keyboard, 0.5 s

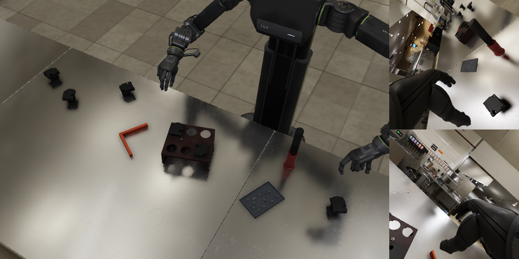R -107 1040 1100, -19 87 -46, -33 -50 -80, 56, tips 12 5 104, 20 74 105, 5 74 106, -9 34 55, -18 33 50. L 532 1090 739, -2 96 -27, 100 1 -4, 72, tips 13 2 104, 20 -81 105, 5 -83 105, -8 -34 56, -18 -33 50. Base. Camera 1326, 0 76 65, 100 0 0

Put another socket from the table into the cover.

L> a1 f99 s2 x2 thumb 0 1 0 index 0 1 0 middle 0 1 0 ring -1 0 1 little 1 0 0
